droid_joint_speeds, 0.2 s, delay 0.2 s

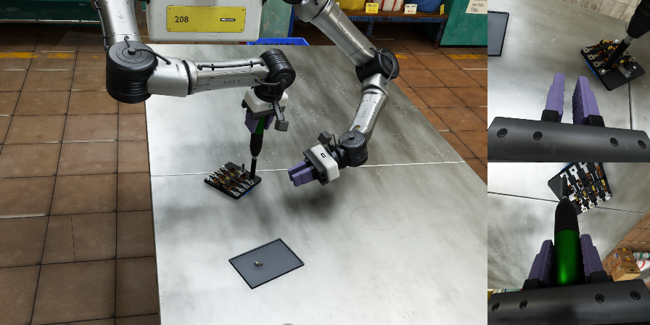R joints 77 0 -94 101 91 -90 82, 324 105 201, -24 -9 -97, 34 -94 0, 31. L joints 8 54 -40 104 -58 43 -90, 391 206 76, 16 -92 -35, -99 -17 0, 15. Torso joints 374. Base. Camera 1389 -206 867, -79 21 -58, 20 98 9

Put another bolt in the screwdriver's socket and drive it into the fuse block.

[-0.01, 0.00, -0.01, -0.02, -0.01, 0.00, -0.02, 1.00, 0.00, 0.00, 0.00, 0.00, 0.00, 0.00, 0.00, 0.84, 0.000, 0.000, 0.000, 0.00]
